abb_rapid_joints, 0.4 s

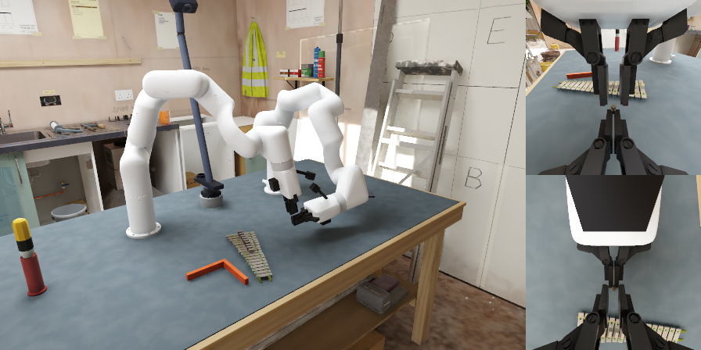R joints 66 19 -27 115 24 40 129, 467 52 128, 5 21 -98, 97 -26 -1, 13. L joints 21 41 -21 115 82 96 -157, 474 79 73, -26 -95 -19, -97 26 0, 2. Camera 1304 -710 613, -75 58 -31, 61 79 -2
T_ROB_R: MoveAbsJ [66.4,19.2,-26.6,114.9,24.2,40.0,129.4], vmax, fine, tool0;
T_ROB_R: g_MoveTo 13.3;
T_ROB_L: MoveAbsJ [21.2,41.2,-20.7,114.9,82.2,96.1,-156.6], vmax, fine, tool0;
T_ROB_L: g_MoveTo 1.8;

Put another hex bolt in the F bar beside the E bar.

T_ROB_L: MoveAbsJ [21.8,40.8,-20.1,115.4,82.9,95.2,-156.5], vmax, fine, tool0;
T_ROB_L: g_MoveTo 0.0;
